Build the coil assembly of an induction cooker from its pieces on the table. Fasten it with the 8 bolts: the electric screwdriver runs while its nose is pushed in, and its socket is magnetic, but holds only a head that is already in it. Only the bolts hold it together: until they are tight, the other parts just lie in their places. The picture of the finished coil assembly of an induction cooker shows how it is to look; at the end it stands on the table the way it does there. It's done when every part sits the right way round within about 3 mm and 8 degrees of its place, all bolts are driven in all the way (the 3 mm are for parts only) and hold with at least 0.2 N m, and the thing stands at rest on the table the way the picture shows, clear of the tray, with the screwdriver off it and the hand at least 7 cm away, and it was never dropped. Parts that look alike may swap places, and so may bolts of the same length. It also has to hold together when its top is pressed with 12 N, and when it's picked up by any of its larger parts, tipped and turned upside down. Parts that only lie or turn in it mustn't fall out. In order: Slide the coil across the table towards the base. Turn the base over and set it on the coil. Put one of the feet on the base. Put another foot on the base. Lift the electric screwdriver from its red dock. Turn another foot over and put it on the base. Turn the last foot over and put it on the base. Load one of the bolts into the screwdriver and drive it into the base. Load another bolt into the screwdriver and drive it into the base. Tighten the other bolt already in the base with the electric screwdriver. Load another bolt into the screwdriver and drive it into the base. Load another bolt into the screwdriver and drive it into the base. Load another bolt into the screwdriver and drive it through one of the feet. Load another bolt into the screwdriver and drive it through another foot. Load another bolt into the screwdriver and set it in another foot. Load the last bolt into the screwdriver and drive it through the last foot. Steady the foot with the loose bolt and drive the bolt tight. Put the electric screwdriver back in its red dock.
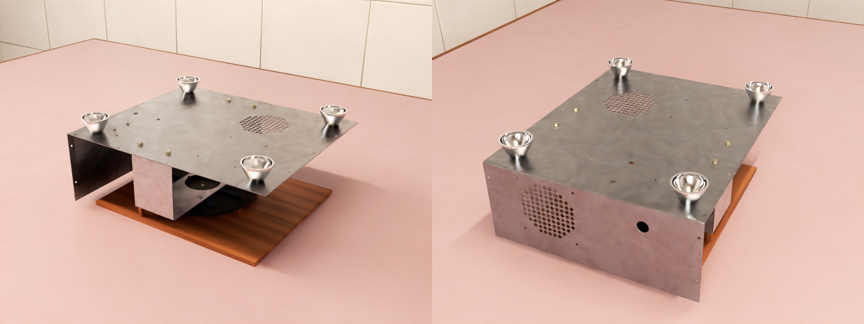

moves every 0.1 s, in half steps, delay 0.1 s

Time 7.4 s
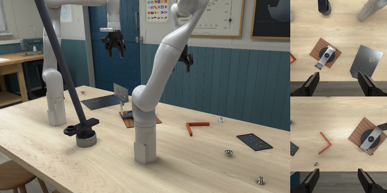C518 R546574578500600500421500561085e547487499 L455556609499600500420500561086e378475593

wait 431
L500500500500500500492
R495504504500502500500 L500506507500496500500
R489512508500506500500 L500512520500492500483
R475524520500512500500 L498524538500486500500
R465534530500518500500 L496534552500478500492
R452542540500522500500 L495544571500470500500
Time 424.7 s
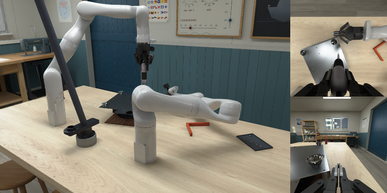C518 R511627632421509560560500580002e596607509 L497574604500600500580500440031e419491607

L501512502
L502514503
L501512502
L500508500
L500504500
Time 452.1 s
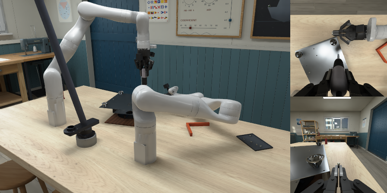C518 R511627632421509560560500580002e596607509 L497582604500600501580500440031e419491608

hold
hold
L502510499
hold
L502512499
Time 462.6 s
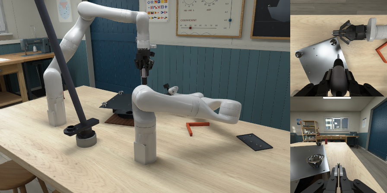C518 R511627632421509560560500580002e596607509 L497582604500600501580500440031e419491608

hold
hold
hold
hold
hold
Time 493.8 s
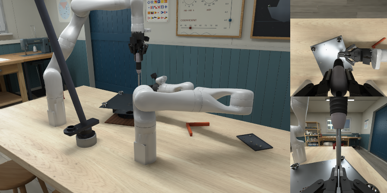C518 R491604605421509560560500580002e602590494 L489559606500600500580501439031e411486606

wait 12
R500500500500500500514
R500500500500500500506
hold
hold
hold
hold
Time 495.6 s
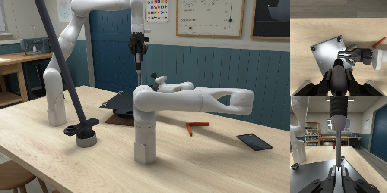C518 R491604605421509560560500580012e602590494 L489560606500600500580500439031e411486607

hold
R500500500
L500488500
L501468502
R503500498 L498460501
R511498492 L490478503
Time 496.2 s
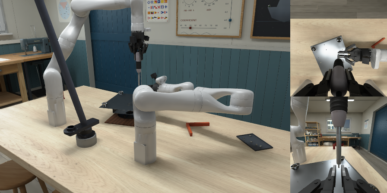C518 R491604605421509560560500580012e602590494 L489555606500600500580500439031e411486606

R524496482498502501500 L477498506
R539494472492502503500 L461506514
R552498460482502506500 L447506519
R566506452467504509500 L432510522
R573512447455508513500 L426510527
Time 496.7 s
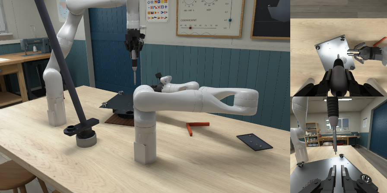C518 R501603597422512561562510578012e603581479 L480556609500600500580500439031e399481605

R575514450443512517500 L424508528
R574516452435514520500 L426506527
R574518452432516519500 L427506526
R575520450432520519500 L432510525
R574520452434524518500 L442514522
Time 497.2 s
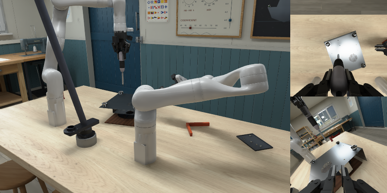C518 R520607584426533558565557550012e597547466 L460559616500600500580500439031e381476599

R578520454434528518500 L456520517
R579520452436530517500 L471522511
R579520452437532516500 L485526506
R578522454439534515500 L494528502
R576522452441536513500 L498530501
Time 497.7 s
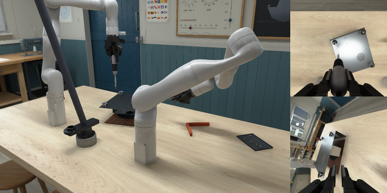C518 R543613569435556552557581484012e584520467 L451566620500600500580500439031e377475596

R575520453442538512500 L500532500
R575518453444540511500 L499530498
R575518453447542509500 L502524499
R573520454449544508500 L502518499
R570520457452546505500 L500512500
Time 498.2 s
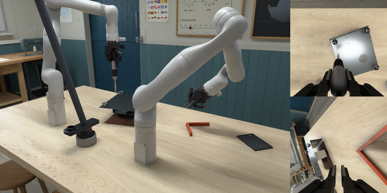C518 R561618557445571543535567434012e573505476 L451573619500600500580500440031e378475597

R569518455454546504500 L500508500
R571518455455548503500
R570518457457548502500
R571518455460550499500
R570518454463550500500e487490527
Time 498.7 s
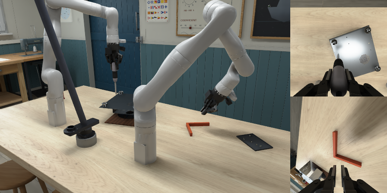C518 R581623544461586532491531405012e567499485 L451575619500600500580500439031e378475597

R570516454464552499500
R570514457466552497500
R567514459468552496500
R565516457468554494500
R565516460471554491500
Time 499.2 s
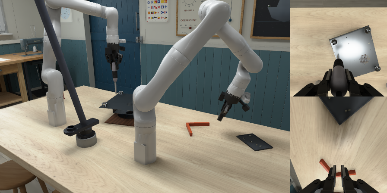C518 R599627532475595520445504416012e565498494 L451575619500600500580500439031e378475597

R567516459474556492500
R565516457476556490500
R565516457477556489500
R567516459479556488500
R562522460481554487500
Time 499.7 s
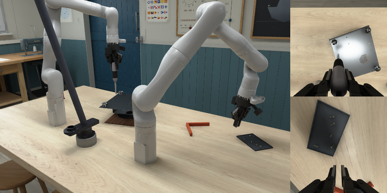C518 R615631522490599510413496451012e566501503 L451575619500600500580500439031e378475597

R553524464483546487500
R539528472489534491500
R525530484493522493500
R513528493496512495496
R503520500
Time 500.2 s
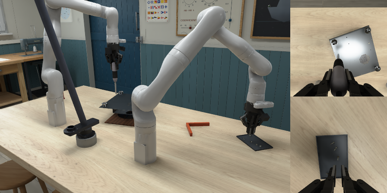C518 R626638515500600501402500483012e569505510 L451575619500600500580500439031e378475597

R500512500e505504496
hold
hold
hold
hold
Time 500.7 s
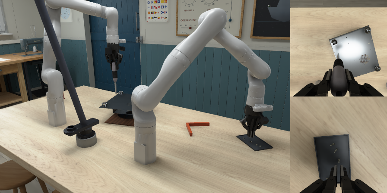C518 R626640515500600500401500484006e569506509 L451575619500600500580500439031e378475597

hold
hold
hold
hold
hold
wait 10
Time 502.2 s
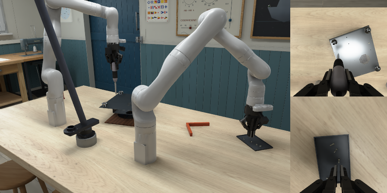C518 R626640515500600500401500483006e569506509 L451575619500600500580500439031e378475597

hold
hold
hold
hold
hold
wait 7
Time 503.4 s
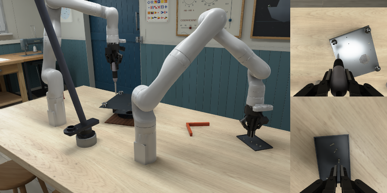C518 R626640515500600500401500483006e569506509 L451575619500600500580500439031e378475597

hold
hold
hold
hold
hold
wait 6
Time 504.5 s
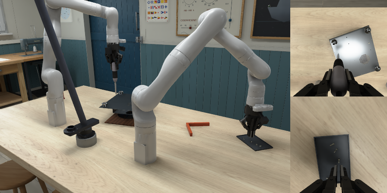C518 R626640515500600500401500483006e569506509 L451575619500600500580500439031e378475597

hold
hold
hold
hold
hold
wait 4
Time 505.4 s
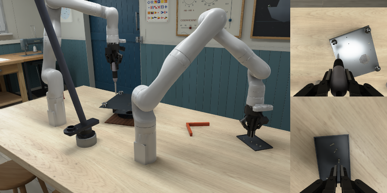C518 R626640515500600500401500483006e569506509 L451575619500600500580500439031e378475597

hold
hold
hold
R500504500 L500500500
R500508500500502500500 L502504499
R499516498498506501500 L502508499
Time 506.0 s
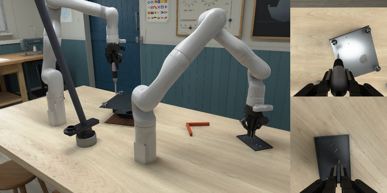C518 R626641515500600500401500484006e570506509 L451575619500600500580500440031e378475597

R499520498500508500500 L500512497
R500522500500506500500 L500512500
R500520500500504500500 L500508500
R501516502 L501504502
R500510500 L500504503
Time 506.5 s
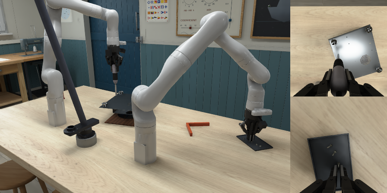C518 R626646515500600500401500489006e572509511 L451578619500600500580500439031e379475598

hold
L497500500
L499498496
R500504500500500500495 L502498496
L503500498
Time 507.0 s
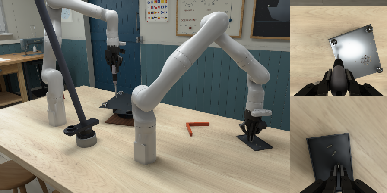C518 R626646515500600500401500489004e572509511 L451579619500600500580500439031e379475598

L504500502
L502500503
L498500504
hold
L496500498
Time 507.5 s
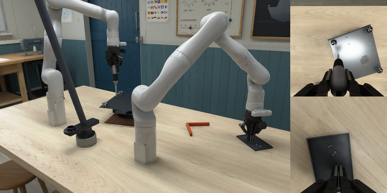C518 R626646515500600500401500489001e572509511 L451579619500600500580500439031e379475598

hold
L501500494
L503498498
L503498500
L502500503
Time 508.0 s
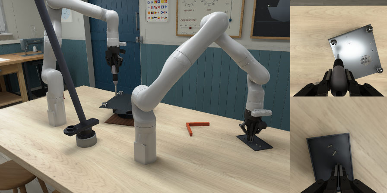C518 R626646515500600500401500489001e572509511 L451579619500600500580501439031e380475598

L500500503
L498500501
L497500500
L499500498
L502500499
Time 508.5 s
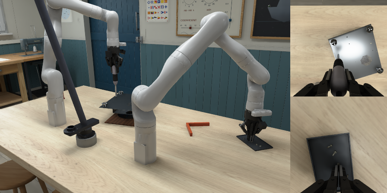C518 R626646515500600500401500489001e572509511 L451580619500600500580500440031e379475598

hold
hold
L498498501
hold
hold
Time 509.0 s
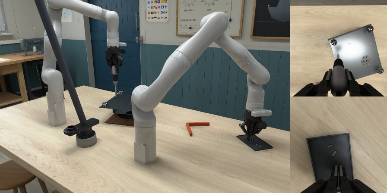C518 R626646515500600500401500489001e572509511 L451580619500600500580500439031e379475598

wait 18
R499500498500500500505
R499494498 L500500503
R497484500500498500500
R496472505501494502500 L497500500
R484466512505486504500 L498498497
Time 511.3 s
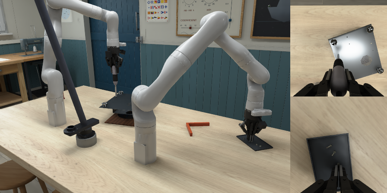C518 R626644515500600500401500488002e570507510 L451580620500600500580500439031e379475598

R468466521507474507500 L501498494
R456468527511462509500 L503500498
R445476537515452511500
R439480539518448511500 L502500503
R433480544521446512500 L500498503
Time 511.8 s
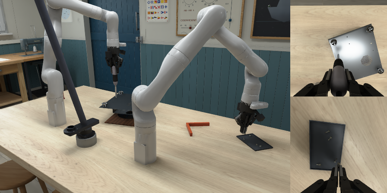C518 R615636522491599509410496456002e567502503 L451580619500600500580500439031e380475598

R434478545523444511500 L498500504
R433480544523444511500e501494460 L497500500
R433482544523446508500 L498500497
R436482544526448506500
R436482544529448506500 L503500498
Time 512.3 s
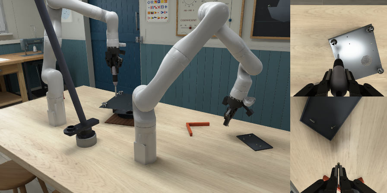C518 R597631534476595520444503417002e566499494 L451581619500600500580500440031e379475598

R437482543531448505500
R435484543532450504500 L502498503
R433484544534450503500 L501500504
R435482543536450501500 L498500504
R435482543537452500500 L497500500
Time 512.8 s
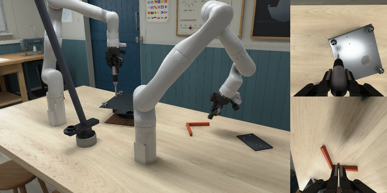C518 R580626545461587531488529405002e569501486 L451581619500600500580500439031e380476599

R435482543539454499500e522520459 L498500497
R435480543542454497500 L500500497
R436480544544454495500 L503502498
R434480545544456495500
R432480547545458494500 L503502500
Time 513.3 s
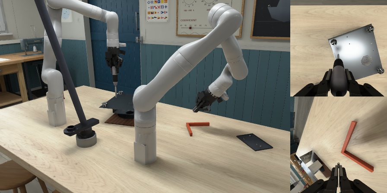C518 R563621557448575541528561426002e575507477 L451581619500600500580501439031e380475599

R430480543549460492500 L500506500
R430482543550460491500 L500510500
R429480545552462490500
R427480546555464490500 L500508500
R429478545558466488500e550582471
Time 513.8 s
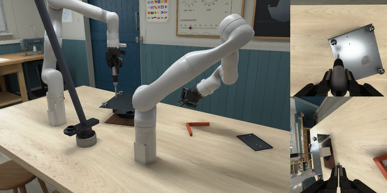C518 R544616570436559549555580475002e585520470 L451581619499600500580501439031e380476599

R427478546559468487500
R426478548558470485500
R425478550560472484500
R423476551563474484500
R422478549564476483500
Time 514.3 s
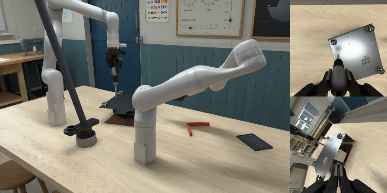C518 R524609583428539557564568535002e597546469 L451581619499600500580501439031e380476599

R424478548563480481500
R425478547563484481500 L500508500
R427478546561486483500
R429484545557488483500
R435490543548492488500
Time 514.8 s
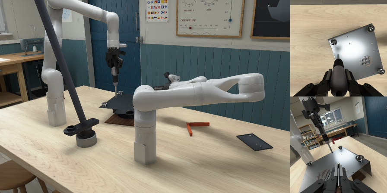C518 R504603596422518560563523574002e603577481 L451582619499600500580501439031e380476599

R441498538536494491500
R452504532523496494500
R463506524510498497500
R477508516
R487508509500500500500
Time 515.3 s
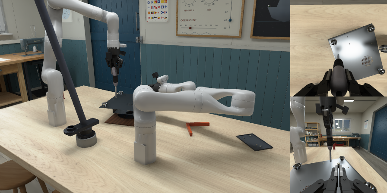C518 R492602604420508560560500580002e602591494 L451582619499600500580501439031e380476599

hold
hold
L500508500
hold
hold
